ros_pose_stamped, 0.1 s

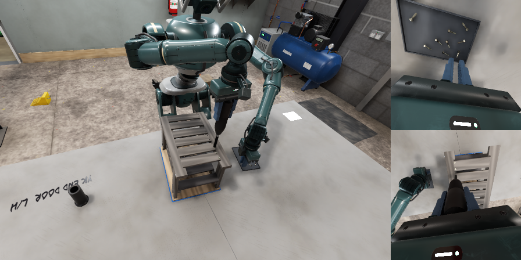R 543 -127 370, 0 0 -100, 0 -100 0, 37. L 551 64 31, 0 1 -100, 98 -20 0, 12. Base. Camera 914 -435 735, -63 36 -69, 41 90 10
right_pose: {position: {x: 0.5433, y: -0.1274, z: 0.3698}, orientation: {x: 1.000, y: 0.001, z: 0.000, w: 0.002}}
right_gripper: {position: 0.0368}
left_pose: {position: {x: 0.5512, y: 0.0640, z: 0.0313}, orientation: {x: -0.773, y: -0.634, z: -0.004, w: 0.002}}
left_gripper: {position: 0.0121}
base: {forward: 0.0000, left: 0.0000, turn_left: 0.000}

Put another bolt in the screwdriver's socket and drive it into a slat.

right_pose: {position: {x: 0.5425, y: -0.1273, z: 0.3700}, orientation: {x: 1.000, y: 0.001, z: 0.001, w: 0.001}}
right_gripper: {position: 0.0005}
left_pose: {position: {x: 0.5511, y: 0.0639, z: 0.0310}, orientation: {x: -0.773, y: -0.634, z: -0.004, w: 0.002}}
base: {forward: 0.0000, left: -0.0001, turn_left: 0.000}
